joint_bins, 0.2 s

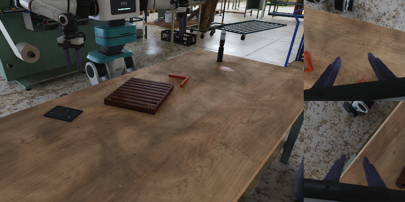R joints 60 112 -72 134 -89 75 -97, 239 -441 123, -1 0 -100, 86 51 -1, 52. L joints 75 68 -56 119 -87 110 -108, 381 327 230, 3 3 -100, -39 92 1, 80. Torso joints 341. Base. Camera 1397 -985 559, -63 62 -47, 70 71 0

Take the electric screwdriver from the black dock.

128 128 127 128 127 127 128 103 132 133 127 110 115 128 111 160 129 128 128 128
